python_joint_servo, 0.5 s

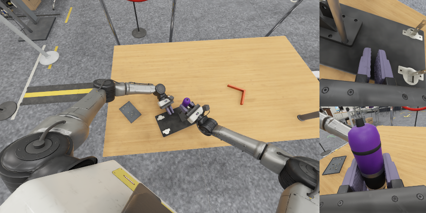R joints 76 26 -123 97 -101 -36 -8, 481 46 939, 24 97 0, 97 -24 1, 36. L joints 47 35 -81 75 130 -62 75, 447 101 795, -35 -82 -45, -92 40 -1, 11. Torso joints 379. Base. Head 34 68. Camera 207 32 1503, 30 20 -93, 56 -83 0
right.servo_j([1.327, 0.451, -2.142, 1.696, -1.768, -0.630, -0.147])
right.gripper.move(0.036)
left.servo_j([0.817, 0.615, -1.407, 1.314, 2.274, -1.087, 1.315])
left.gripper.move(0.011)
torso.move(0.379)
base.move(0.000, 0.000, 0.000)
head.move(0.592, 1.195)

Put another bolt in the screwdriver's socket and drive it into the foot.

right.servo_j([1.396, 0.503, -2.086, 1.809, -1.694, -0.546, -0.182])
right.gripper.move(0.000)
left.servo_j([0.821, 0.623, -1.409, 1.332, 2.266, -1.080, 1.330])
